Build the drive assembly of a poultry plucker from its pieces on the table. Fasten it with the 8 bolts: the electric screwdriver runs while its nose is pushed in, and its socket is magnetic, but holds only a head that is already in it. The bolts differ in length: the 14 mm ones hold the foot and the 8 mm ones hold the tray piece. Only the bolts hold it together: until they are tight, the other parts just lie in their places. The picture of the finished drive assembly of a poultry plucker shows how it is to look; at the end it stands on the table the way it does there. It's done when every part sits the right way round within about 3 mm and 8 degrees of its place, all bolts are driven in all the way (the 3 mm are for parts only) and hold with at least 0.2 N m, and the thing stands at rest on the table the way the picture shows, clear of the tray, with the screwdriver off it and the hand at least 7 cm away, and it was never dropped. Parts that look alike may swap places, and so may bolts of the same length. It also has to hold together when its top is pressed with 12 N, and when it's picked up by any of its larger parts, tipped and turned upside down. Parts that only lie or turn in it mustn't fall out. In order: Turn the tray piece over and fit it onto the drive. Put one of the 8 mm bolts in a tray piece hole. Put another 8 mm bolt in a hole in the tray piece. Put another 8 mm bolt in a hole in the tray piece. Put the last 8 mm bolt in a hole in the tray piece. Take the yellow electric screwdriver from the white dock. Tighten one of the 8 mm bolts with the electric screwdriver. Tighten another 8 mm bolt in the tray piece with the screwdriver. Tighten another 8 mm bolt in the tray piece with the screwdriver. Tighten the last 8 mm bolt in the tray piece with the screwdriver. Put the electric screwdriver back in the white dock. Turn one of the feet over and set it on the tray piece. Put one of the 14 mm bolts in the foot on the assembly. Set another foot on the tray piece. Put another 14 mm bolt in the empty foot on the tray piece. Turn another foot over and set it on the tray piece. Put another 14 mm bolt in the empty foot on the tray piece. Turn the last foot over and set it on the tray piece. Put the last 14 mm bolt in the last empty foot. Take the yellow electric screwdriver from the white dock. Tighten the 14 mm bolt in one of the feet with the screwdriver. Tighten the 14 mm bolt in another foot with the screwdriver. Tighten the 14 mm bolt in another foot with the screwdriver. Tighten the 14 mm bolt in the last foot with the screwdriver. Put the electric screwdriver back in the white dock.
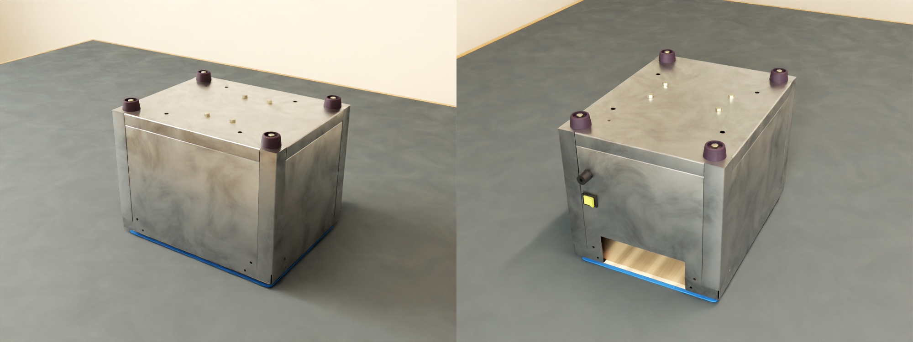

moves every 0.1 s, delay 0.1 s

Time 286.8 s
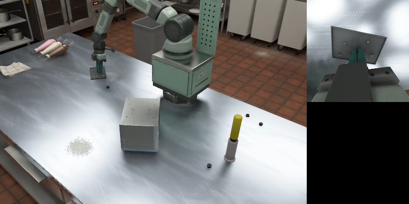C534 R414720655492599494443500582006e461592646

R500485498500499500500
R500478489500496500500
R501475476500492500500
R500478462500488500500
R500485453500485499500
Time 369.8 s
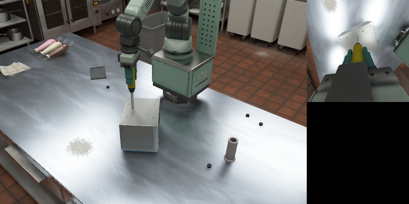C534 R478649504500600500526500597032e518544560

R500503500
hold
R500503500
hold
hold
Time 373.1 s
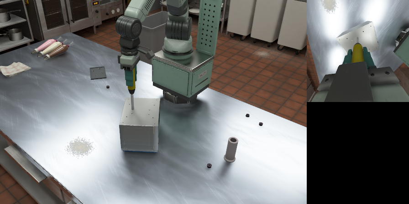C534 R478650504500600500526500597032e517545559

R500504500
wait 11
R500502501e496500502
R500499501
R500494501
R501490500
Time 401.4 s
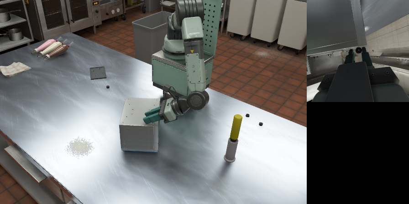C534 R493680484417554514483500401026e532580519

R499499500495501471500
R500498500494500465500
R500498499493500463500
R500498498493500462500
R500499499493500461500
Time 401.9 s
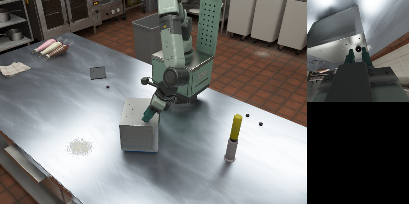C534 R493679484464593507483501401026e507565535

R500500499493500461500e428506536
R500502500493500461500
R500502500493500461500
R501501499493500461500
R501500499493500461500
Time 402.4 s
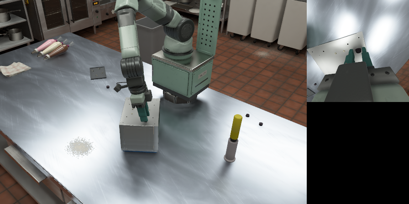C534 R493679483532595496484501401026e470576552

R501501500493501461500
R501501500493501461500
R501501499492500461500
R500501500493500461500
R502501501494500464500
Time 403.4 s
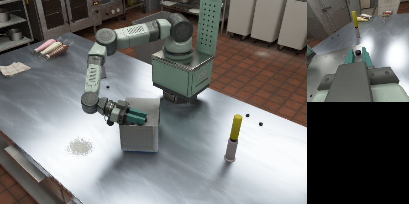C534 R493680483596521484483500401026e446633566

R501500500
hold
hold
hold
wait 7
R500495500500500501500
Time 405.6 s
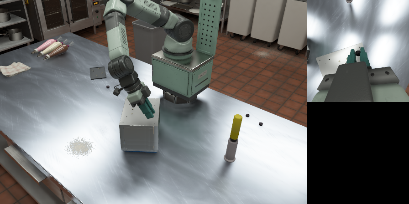C534 R499675482541591492480501402017e465580556

R508503497508502537500
R508504496509501537500
R508505496509501535500
R506510497506501526500
R503515498504501516500
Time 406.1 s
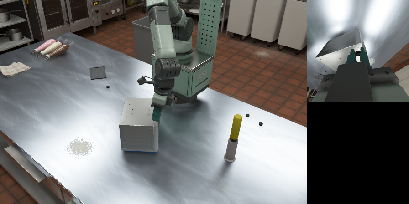C534 R504677480478598505477500403017e503564537

R500514499
R499509500501500502500
R499505501
R500504501
R500503500
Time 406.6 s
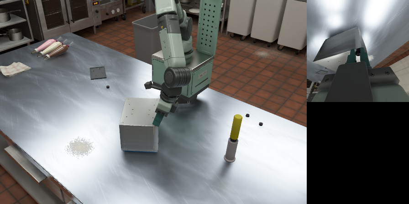C534 R504682479469595508476500403017e511568531

R499502500
R499501501
hold
R500501501
hold
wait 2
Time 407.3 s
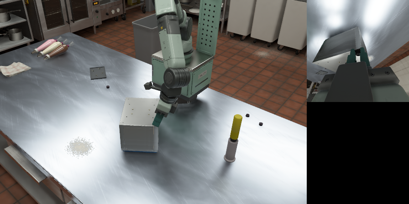C534 R504683480469595508476500403017e510568530

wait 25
R500501500500500500515
R500501500500500500508
hold
hold
hold
hold
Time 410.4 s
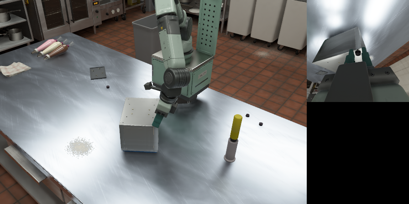C534 R504683480469595508476500403025e510568530

R500496501
R499488501
R495479502500502500500
R488472506500506499500
R478473512499511498500
R466484518499517496500
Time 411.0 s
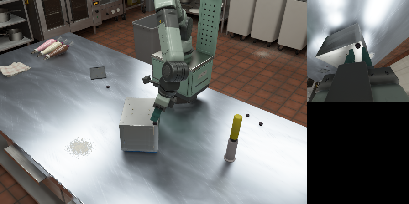C534 R501675481470595509473500404025e509564535

R459496522499520496503
R456503524498521496500
R456506525497521496500
R457506526497521496495
R458505526497521497500
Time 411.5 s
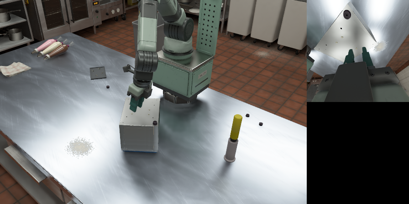C534 R480672492481597514441500419028e498560544

R460505524497520497500
R460505523497520497500
R458507523496520497500
R458508523496520498500
R458508526496520499500
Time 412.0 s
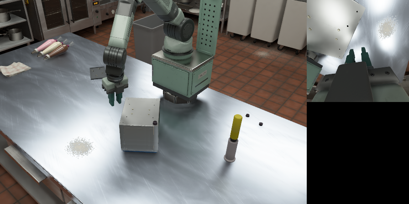C534 R455676506493599512413500450023e483562553

R460507527496520499503
R460507530496521499500
R461506530495521499497
R462506530495522499500
R464507530495522500500
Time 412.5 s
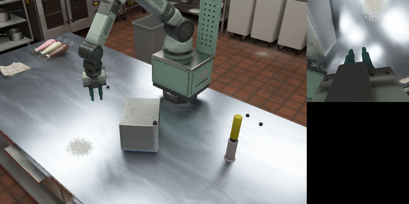C534 R436679519499600507401500483026e474564561

R464508533495522500500
R467508536495522501500
R471507539495523501500
R475507539495522501500
R477508542496522502500
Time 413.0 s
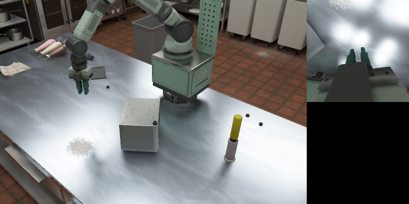C534 R418683537500600498403500524020e466567572

R479509544496522502503
R481511547496523503500
R483512548496523503497
R487513548496523504500
R490511547496522504500
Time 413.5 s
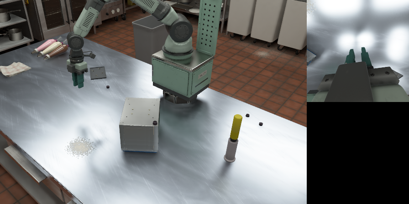C534 R406688561493599491421500562017e461569585

R492510549497522504500
R494509550497522504500
R498509549498520504500
R500510550498520504503
R501510551498521504500
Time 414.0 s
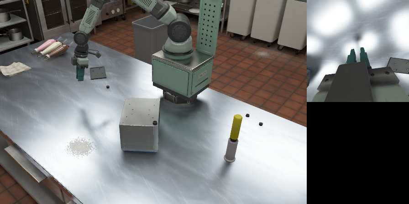C534 R402694590481598491455500589017e459569603

R503510550499520504500
R504511549499519504495
R506512549499520504494
R506511549500520505500
R506511548501520505505
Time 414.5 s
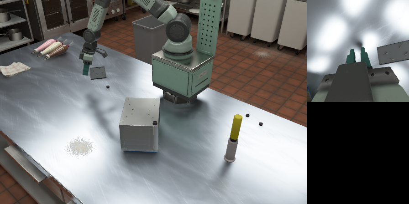C534 R403699614472596496488501599019e459572615

R506511548501520504500
R507511550501520504500
R508510552501520505500
R508509553501520505500
R507508553501521504503
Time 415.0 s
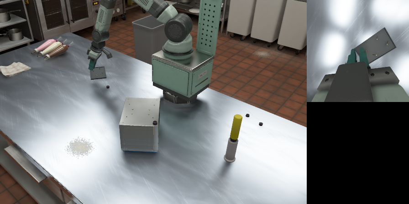C534 R407705641465593509524500597014e460576628

R507509551502520504500
R507511546502517504495
R506513536502514503500
R503511521502509501500
R501508511
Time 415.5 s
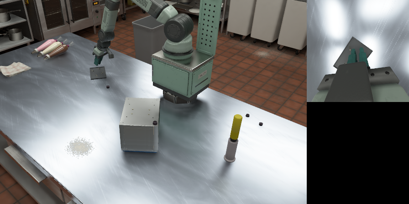C534 R410711667464590524556500583012e460584638

R501504504500501500500
hold
hold
hold
hold
hold
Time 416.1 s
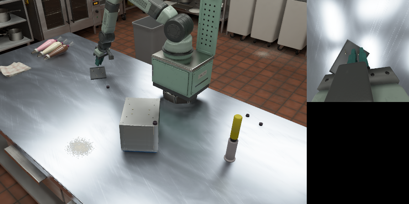C534 R411713668465590525558500582012e460585639

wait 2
R500502499
R500505498
R500506498
R499506499
R499506500500501501500
R499505500
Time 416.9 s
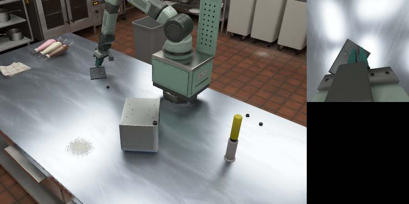C534 R410715668465590525558500582012e459587639

R500505500
R500505500
R500505501
R500504501
R500504500
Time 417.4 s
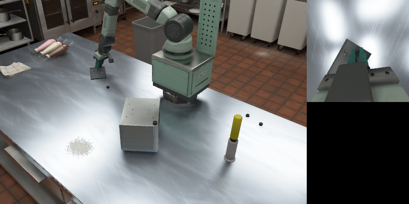C534 R410718668464590525558500581012e458589640

hold
R500501500
R500501500
R500502499
R500500500
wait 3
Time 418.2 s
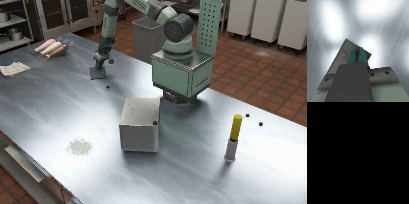C534 R410719668464590525558500581012e458590640

hold
hold
hold
R500500500500500500488
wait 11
R500493499
R500485497500499499500
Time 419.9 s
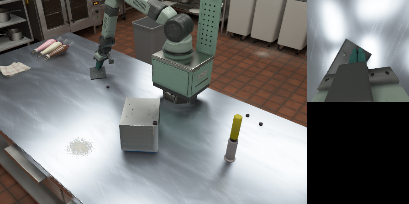C534 R410719668464590525558500581006e458589640

R498479487500495499500
R495477474500490500500
R494480460500485500500
R493485450500481500500
R493490447500479500500
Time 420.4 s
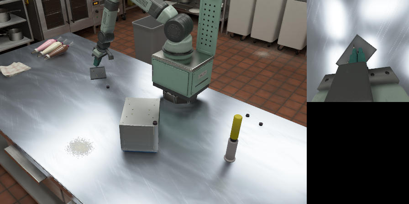C534 R408708655461590519544500590006e461579633

R491490446500479500500
R491489447500479500500
R491488448500480500500
R492489449499480500500
R494489449500479500500
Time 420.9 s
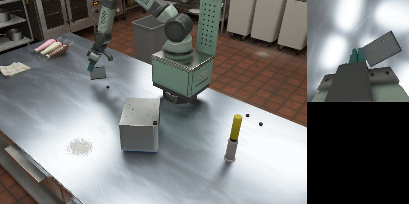C534 R404702626456590503507499600006e461574625

R495490450500479500500
R495490449500479500500
R496489451499479500500
R498487449499479500500
R500489448500478500500
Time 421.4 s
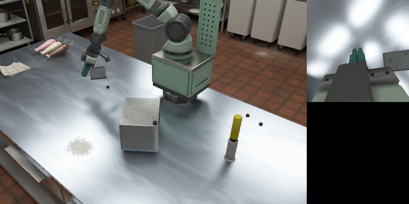C534 R402697602458590488472500596006e461571619

R501492446500478500500
R504492448500478500500
R507490448500477500500
R510489449499477500500
R512489449499477499500
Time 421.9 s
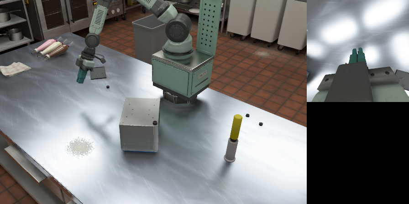C534 R405691571467590471432499574006e460569611

R514489451500477499500
R517488452500476500500
R521489455500476500500
R525490456500476500500
R528490458499476500500
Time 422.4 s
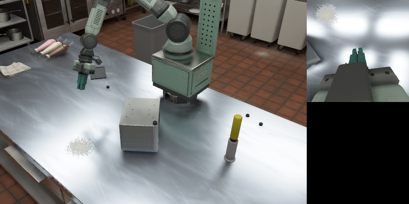C534 R413686548482590461409500542006e460569607

R530490458499476500500
R531491461500477500500
R534493462500477499500e498501484
R536493465500477499500
R538492465500477500500
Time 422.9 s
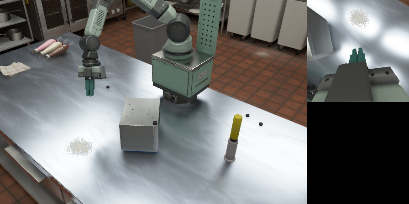C534 R432681524502590457400500495006e459570599

R542491467500478500500
R544491470500478500500
R543492471499478500500
R540495472500479499500
R541495471500478499500
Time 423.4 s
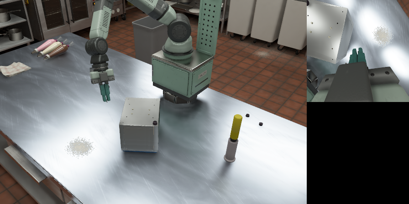C534 R452677509517590460409500459006e459570592

R543492471500478500500
R544492472500479500500
R545493472500479500500
R545494472500479499500
R546496471500479499500
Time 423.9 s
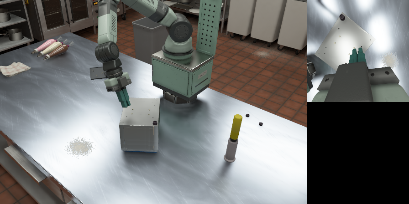C534 R475673494532590471432500426006e460572578

R540504473499481500500
R530514479499484500500
R518521487500490500500
R506522495
R500516500
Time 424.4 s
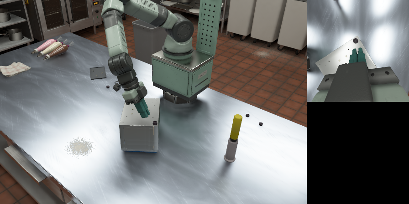C534 R494677483540590482459500409006e461581561

R499508501
R499503500
R499502500
hold
R499501500500500500514
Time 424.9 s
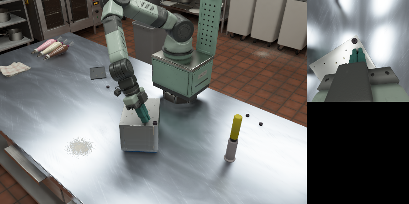C534 R494682482540590482459500409006e460583559

R499501500500500500507
hold
hold
hold
hold
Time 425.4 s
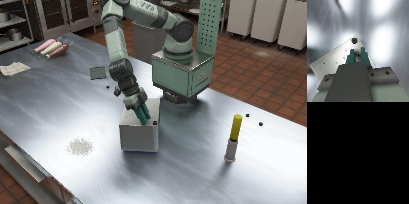C534 R494682482540590482459500409020e460583560

hold
hold
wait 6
R501500500502500503500
R501499500504500508500
R501499500505500510500
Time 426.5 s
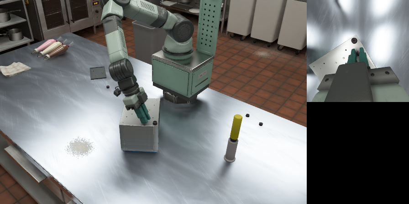C534 R494682482537592484458501409013e463580557

R501500499504500510500
R501501499503500508500
hold
hold
hold
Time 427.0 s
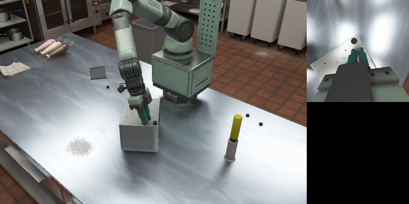C534 R494682482525596489458500409013e470576553

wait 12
R500500500500500499500
R500499500497500493500
R499497501494500486500
R498497501490500477500e453543537
R499497500486500471500
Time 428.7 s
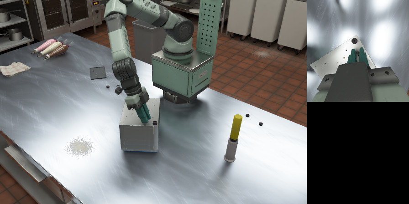C534 R494681482543588481459501409013e458585561

R498497501484501467500
R498496502484501466500
R498496502484500466500
R498498502484500467500
R498499501486500472500
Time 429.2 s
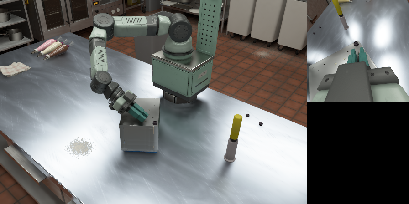C534 R493679483581546463458500409013e442619579

R499500501490501479500
R500501500494500488500
R500502500
R501502500500500499500
R500502500
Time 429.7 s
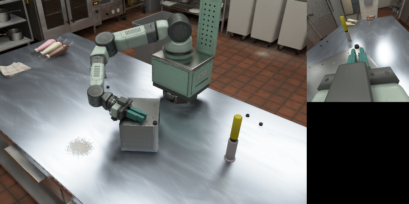C534 R492680483589519459458500409013e442643585

hold
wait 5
R500500500500500500487
hold
hold
hold
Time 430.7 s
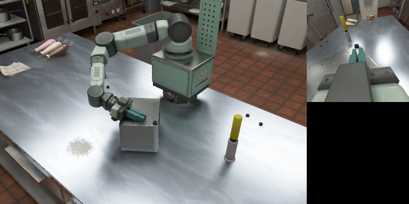C534 R492680483589519459458500409006e442644585

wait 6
R500498500500500501500
R500492500502500503500
R502486499504500508500
R505481498508500516500
R508481497511500524500
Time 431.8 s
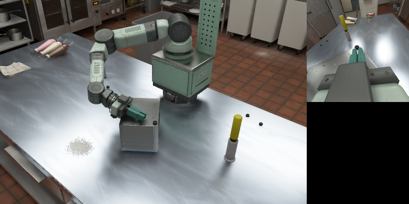C534 R493676483587528460458500409006e441631584

R511488497514500530500
R514496496516500533500
R514499495517500534500
R514499494517499535500
R513500494517499535500
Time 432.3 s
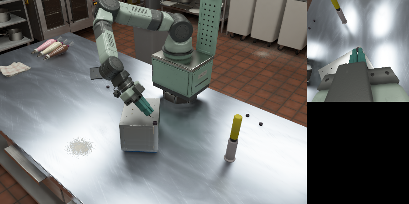C534 R500672481555580475458501409006e458583564

R513500494516500535500e575445448
R513501495515500533500
R511504496513500529500
R507507497509500519500
R503509498505500510500
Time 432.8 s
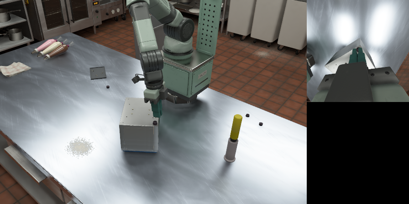C534 R506673478502600499458500409006e491566542

R501507500502500504500
hold
hold
hold
hold
hold
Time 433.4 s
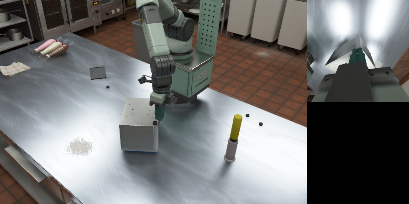C534 R507675478496600502458500409006e493566540

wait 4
R498502501
R494505502
R494507502
R498506501
R500504500
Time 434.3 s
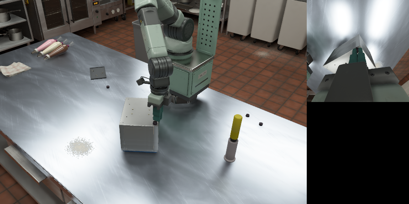C534 R505677479496600502458500409006e492568540

R501503500
hold
R500501500
hold
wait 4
R500501501500500499500
